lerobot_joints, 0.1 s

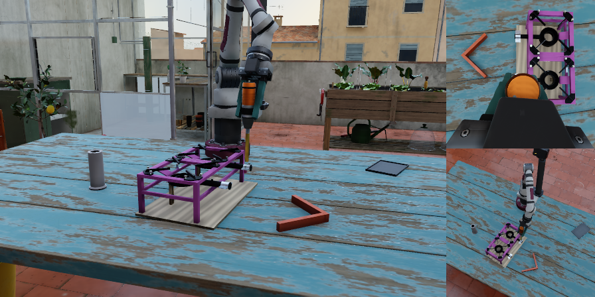R joints -31 13 113 -41 45 51, 396 151 220, 43 -10 -90, -20 -98 1, 35. Camera 1343 339 364, -94 -25 -24, -26 97 1
{"j1.pos": -31.0, "j2.pos": 12.6, "j3.pos": 112.9, "j4.pos": -41.1, "j5.pos": 44.9, "j6.pos": 51.4, "grip.pos": 43}

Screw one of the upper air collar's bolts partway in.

{"j1.pos": -29.6, "j2.pos": 11.2, "j3.pos": 114.4, "j4.pos": -35.1, "j5.pos": 39.9, "j6.pos": 40.0, "grip.pos": 31}
